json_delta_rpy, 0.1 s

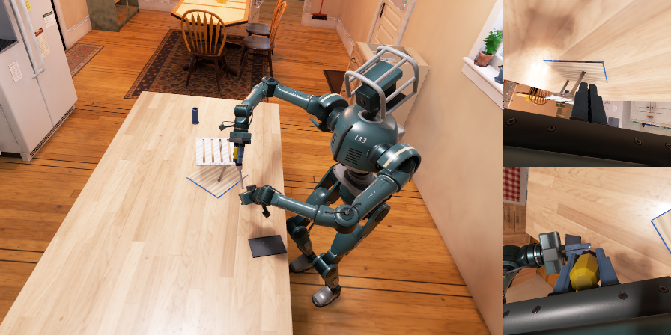R 527 -194 278, 31 49 -81, 8 -87 -49, 28. L 528 -105 146, 0 -74 -67, 100 1 0, 2. Base. Camera 1070 781 1180, -41 -65 -64, -88 47 9

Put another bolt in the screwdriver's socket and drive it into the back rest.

{"right": {"grip": 0.13}, "left": {"position": {"x": -1.4, "y": -1.8, "z": 2.1}, "grip": 0.00}}
